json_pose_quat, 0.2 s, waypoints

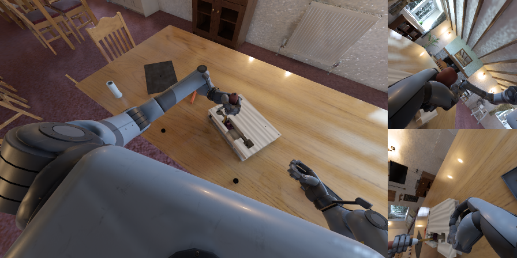R 359 -287 121, 36 93 1, 77 -29 -57, 0, tips 18 39 107, 24 50 109, 6 43 72, -13 41 64. L 438 -23 214, -91 -42 2, -42 91 -3, 0, tips 38 -59 105, 24 -37 71, 6 -35 70, -12 -32 65. Base. Head 21 62. Camera 110 23 648, 44 17 -88, 36 -93 0
{"right": {"position": [0.359, -0.287, 0.121], "rotation": [0.558, -0.673, -0.210, -0.439], "gripper": 0.000, "thumb": [0.018, 0.039, 0.107], "index": [0.024, 0.050, 0.109], "middle": [0.006, 0.043, 0.072], "ring": [-0.013, 0.041, 0.064]}, "left": {"position": [0.438, -0.023, 0.214], "rotation": [0.696, 0.140, -0.685, 0.166], "gripper": 0.000, "thumb": [0.038, -0.059, 0.105], "index": [0.024, -0.037, 0.071], "middle": [0.006, -0.035, 0.070], "ring": [-0.012, -0.032, 0.065]}, "base": [0.000, 0.000, 0.000], "head": [0.366, 1.086]}

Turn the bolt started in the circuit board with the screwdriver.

{"right": {"thumb": [0.018, 0.040, 0.107], "index": [0.024, 0.050, 0.108]}, "left": {"position": [0.438, -0.022, 0.212], "rotation": [0.698, 0.141, -0.682, 0.166], "thumb": [0.036, -0.064, 0.102], "index": [0.024, -0.044, 0.056], "middle": [0.007, -0.045, 0.058], "ring": [-0.012, -0.043, 0.052]}}
